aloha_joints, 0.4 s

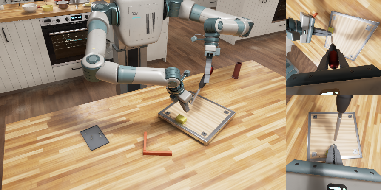R joints 75 25 -86 89 -86 66 -41, 623 10 104, -8 45 -89, 98 17 0, 2. L joints 78 40 -71 119 -110 86 -57, 613 117 244, 35 -24 -91, -66 62 -42, 32. Torso joints 706. Camera 1320 -554 820, -74 34 -58, 42 91 0
[1.360, 0.691, -1.233, 2.075, -1.917, 1.505, -0.989, 0.25, 1.313, 0.439, -1.502, 1.545, -1.499, 1.147, -0.717, 0.01, 0.706]

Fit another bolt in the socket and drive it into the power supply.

[1.360, 0.691, -1.232, 2.076, -1.918, 1.505, -0.990, 0.17, 1.315, 0.435, -1.502, 1.545, -1.501, 1.149, -0.711, 0.00, 0.706]
